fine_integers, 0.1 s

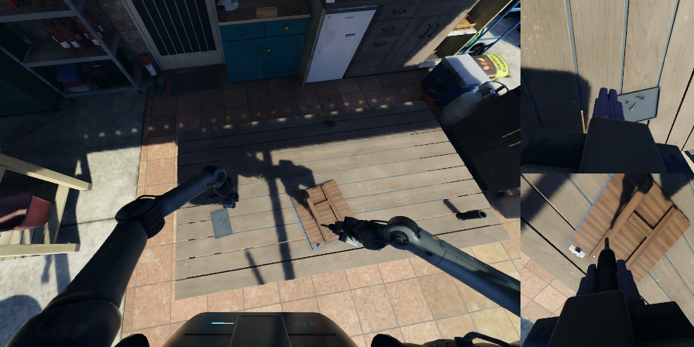R 267 -332 224, 17 7 -98, 92 -37 13, 29. L 395 146 75, -20 -6 -98, -98 3 19, 2. Base. Head 0 69. Camera 216 0 1001, 36 0 -93, 0 -100 0
26701,-33244,22358,25600,17361,2728,2928,39465,14623,7541,20702,-21130,-1438,180,0,0,0,15,11999

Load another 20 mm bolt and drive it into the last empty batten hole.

29218,-30719,22720,25146,16884,5280,0,39960,13656,7739,22532,-18936,-1441,0,-2,-5,1,21,11999
